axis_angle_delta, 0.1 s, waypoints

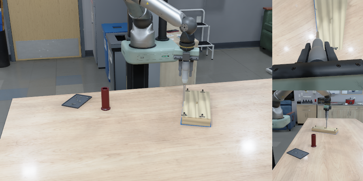R 586 88 206, -1 0 -100, 36 93 0, 35. Base. Camera 2040 -420 771, -90 17 -39, 19 98 0

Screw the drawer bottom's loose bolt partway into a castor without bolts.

position: 0.3 0.2 0.4; rotation: 0.01 0.15 -0.99 0.4; gripper: 2.5
base: 0.0 0.1 0.0
